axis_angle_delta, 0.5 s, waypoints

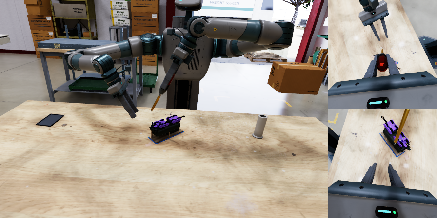R 515 -249 84, 0 48 -88, 100 1 0, 44. L 545 -105 243, 0 -42 -91, -97 22 -10, 30. Base. Camera 1369 -67 527, -90 -4 -44, -7 100 4

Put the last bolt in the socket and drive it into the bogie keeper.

right position: -5.3 1.6 -0.4; rotation: -1.00 0.00 -0.02 12.8; gripper: 6.0
left position: -0.8 4.2 0.5; rotation: 1.00 0.00 0.00 24.6; gripper: 2.0
base: 0.0 0.0 0.0
